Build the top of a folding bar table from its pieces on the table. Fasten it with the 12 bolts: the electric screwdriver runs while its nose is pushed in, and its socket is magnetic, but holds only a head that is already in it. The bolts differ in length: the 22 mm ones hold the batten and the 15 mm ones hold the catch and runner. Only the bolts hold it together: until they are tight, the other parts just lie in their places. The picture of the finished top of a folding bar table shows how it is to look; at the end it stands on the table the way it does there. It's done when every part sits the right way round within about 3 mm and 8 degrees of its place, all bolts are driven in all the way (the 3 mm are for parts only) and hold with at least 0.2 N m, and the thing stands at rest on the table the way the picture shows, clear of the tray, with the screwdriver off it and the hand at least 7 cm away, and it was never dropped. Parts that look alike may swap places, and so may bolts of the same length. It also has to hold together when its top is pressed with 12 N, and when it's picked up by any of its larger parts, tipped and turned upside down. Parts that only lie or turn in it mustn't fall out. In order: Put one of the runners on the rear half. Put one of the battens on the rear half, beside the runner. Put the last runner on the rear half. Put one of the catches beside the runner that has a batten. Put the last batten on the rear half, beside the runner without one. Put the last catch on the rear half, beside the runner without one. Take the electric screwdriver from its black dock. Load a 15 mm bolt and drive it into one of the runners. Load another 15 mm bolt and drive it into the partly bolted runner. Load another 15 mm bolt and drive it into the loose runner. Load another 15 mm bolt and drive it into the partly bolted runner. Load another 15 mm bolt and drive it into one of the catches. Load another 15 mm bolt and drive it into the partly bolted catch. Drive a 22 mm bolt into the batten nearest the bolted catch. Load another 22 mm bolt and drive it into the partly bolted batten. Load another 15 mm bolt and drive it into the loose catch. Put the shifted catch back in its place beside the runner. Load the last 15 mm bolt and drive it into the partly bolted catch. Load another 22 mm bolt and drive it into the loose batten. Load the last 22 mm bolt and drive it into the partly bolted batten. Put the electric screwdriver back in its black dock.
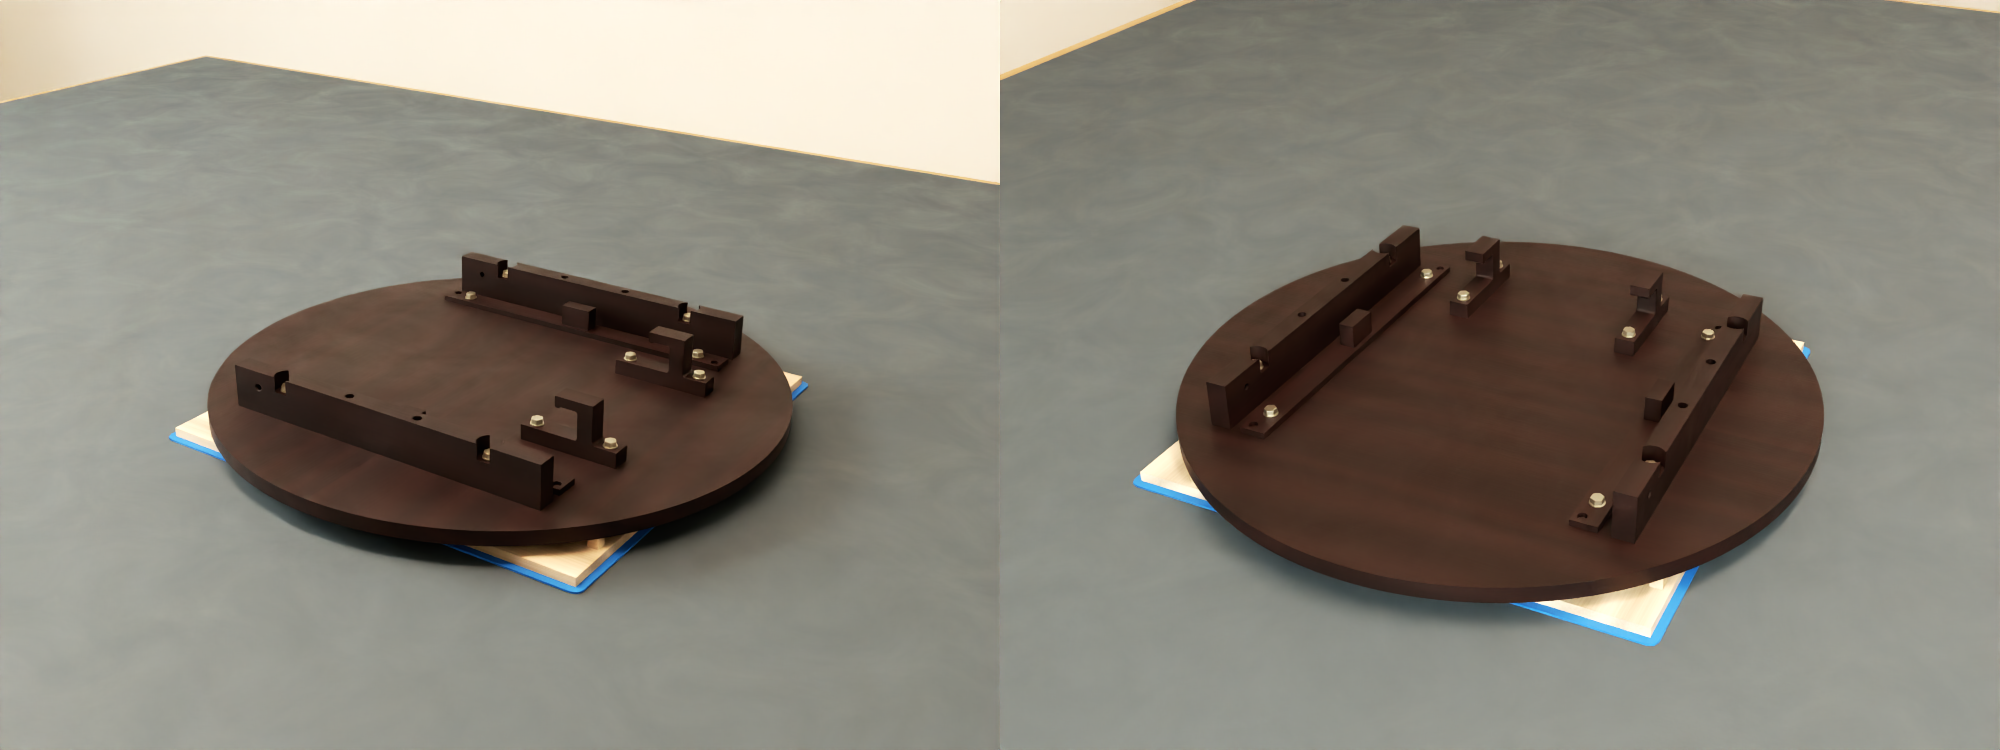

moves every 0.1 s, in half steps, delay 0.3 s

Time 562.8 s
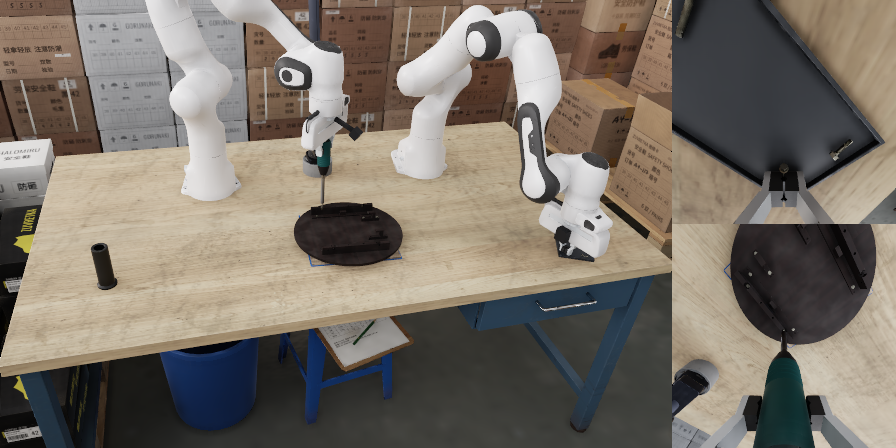C533 R497681617500600500454500411037e400573655 L670736583500600500554500416002e614604644

hold
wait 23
R499500501
R500498503
R499500501
R497500500
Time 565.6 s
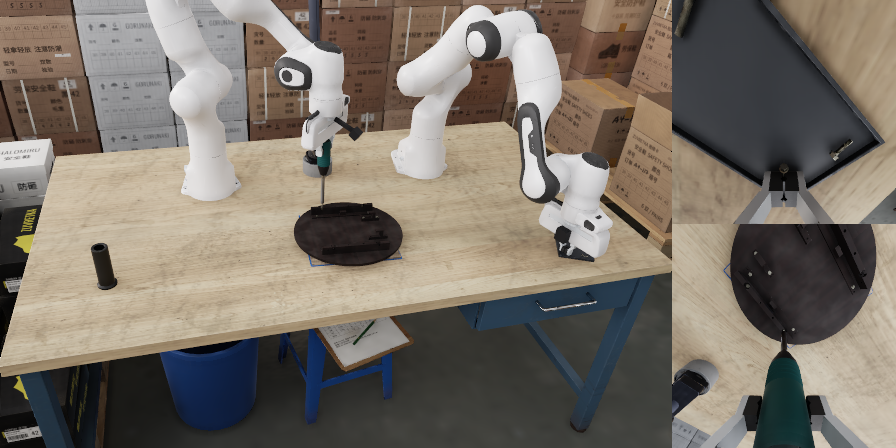C533 R497681617500600500454500411037e400573655 L670736583500600500554500416002e614604644

hold
hold
hold
hold
R500500503
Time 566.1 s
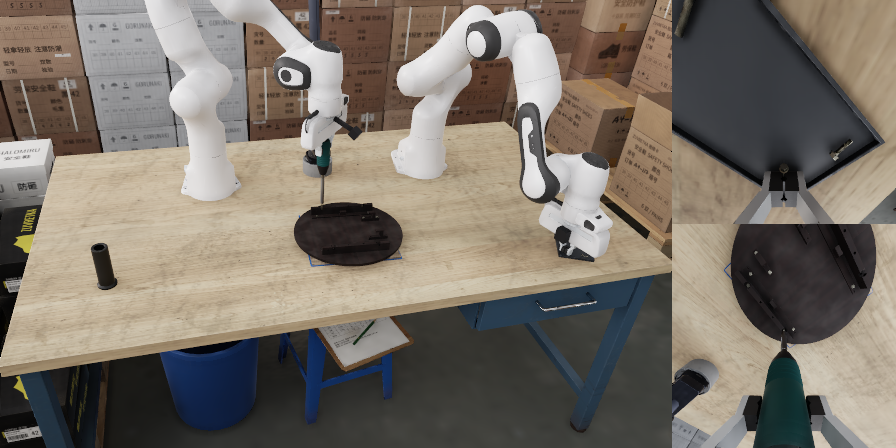C533 R497681618500600500455500411037e400573655 L670736583500600500554500416002e614604644

hold
R500502500
R500502497
R500504497
hold
R500504500
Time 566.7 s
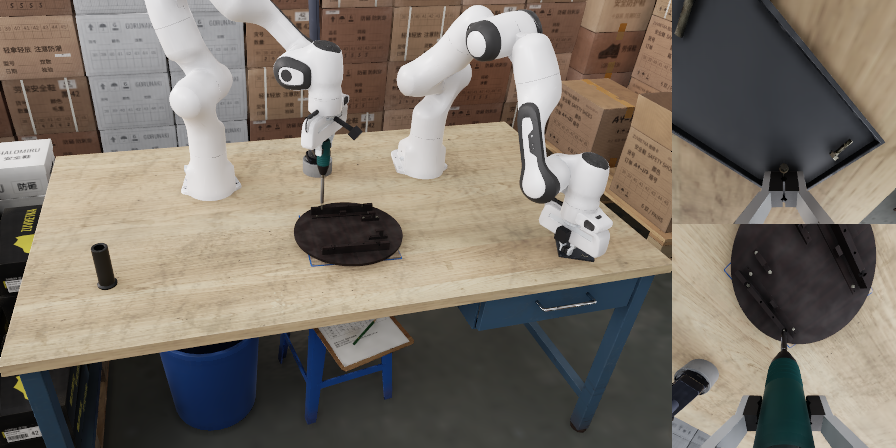C533 R497681618500600500455500411037e400573655 L670736583500600500554500416002e614604644

R500504500
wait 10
R500502500
R499496501
R499490501
hold
R500494500
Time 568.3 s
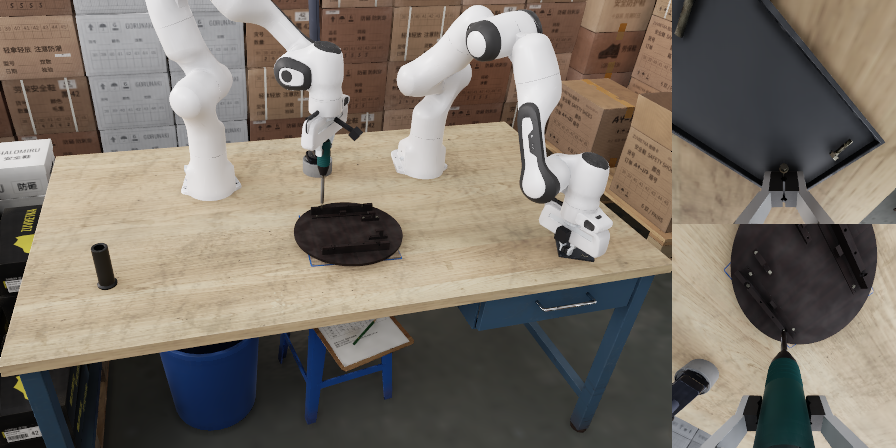C533 R497681617500600500455500411037e400573655 L670736583500600500554500416002e614604644

hold
hold
hold
hold
hold
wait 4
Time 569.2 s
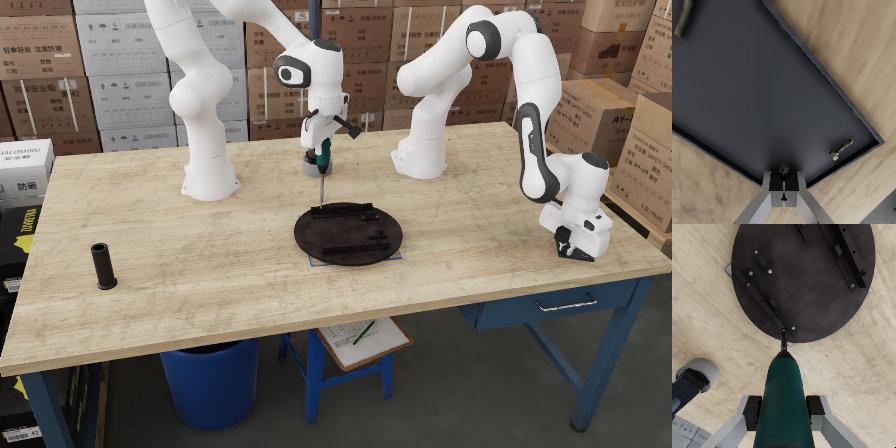C533 R497680618500600500455500411037e399573655 L670736583500600500554500416002e614604644

hold
hold
hold
hold
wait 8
R500500500
